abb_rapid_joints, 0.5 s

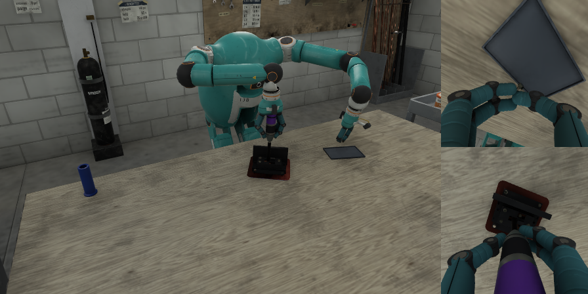R joints 103 56 -69 90 96 -92 -21, 532 -143 159, -5 3 -100, 21 98 2, 20, tips 0 -20 145, 12 15 145, -12 20 145. L joints 93 55 -76 76 -82 90 -23, 530 230 45, -26 -1 -96, 44 -89 -11, 0, tips 0 6 129, 12 -5 130, -12 -4 130. Torso joints 420. Base. Camera 1411 -722 664, -81 35 -47, 41 91 -3
T_ROB_R: MoveAbsJ [102.8,55.8,-69.1,90.4,96.0,-92.3,-20.6], vmax, fine, tool0;
T_ROB_R: g_MoveTo 19.7;
T_ROB_R: Set_thumb [0.0,-19.6,144.9];
T_ROB_R: Set_index [11.5,14.5,145.5];
T_ROB_R: Set_middle [-11.5,19.8,145.3];
T_ROB_L: MoveAbsJ [92.9,55.4,-75.5,75.6,-82.2,90.4,-23.2], vmax, fine, tool0;
T_ROB_L: g_MoveTo 0.0;
T_ROB_L: Set_thumb [0.0,5.7,128.7];
T_ROB_L: Set_index [11.5,-5.5,129.8];
T_ROB_L: Set_middle [-11.5,-3.6,129.9];
Set_torso [419.6];
Set_base [0.0,0.0,0.0];

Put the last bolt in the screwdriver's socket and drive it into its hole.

T_ROB_R: MoveAbsJ [102.1,55.7,-69.3,90.5,95.7,-91.7,-20.7], vmax, fine, tool0;
T_ROB_R: g_MoveTo 5.2;
T_ROB_R: Set_thumb [0.0,7.9,131.6];
T_ROB_R: Set_index [11.5,-1.7,138.4];
T_ROB_R: Set_middle [-11.5,-7.2,131.4];
T_ROB_L: MoveAbsJ [93.0,55.3,-75.5,75.4,-82.2,90.4,-23.3], vmax, fine, tool0;
T_ROB_L: Set_thumb [0.0,4.6,128.4];
T_ROB_L: Set_index [11.5,-3.1,128.2];
T_ROB_L: Set_middle [-11.5,-2.7,129.2];
